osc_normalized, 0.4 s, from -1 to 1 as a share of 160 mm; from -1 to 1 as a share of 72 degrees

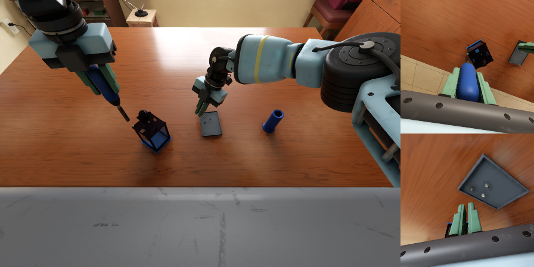R 558 3 805, -23 37 -90, -61 -78 -16, 6. L 453 216 1034, -1 0 -100, 17 -99 0, 31. Base. Head 0 60. Camera 180 0 1296, 50 0 -87, 0 -100 0

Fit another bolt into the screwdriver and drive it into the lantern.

[0.021, -0.074, -0.073, -0.103, 0.043, -0.242, 0.85, 0.000, 0.000, 0.000, 0.000, 0.000, 0.000, 1.00, 0.000, 0.000, 0.000, 0.000, 0.000]
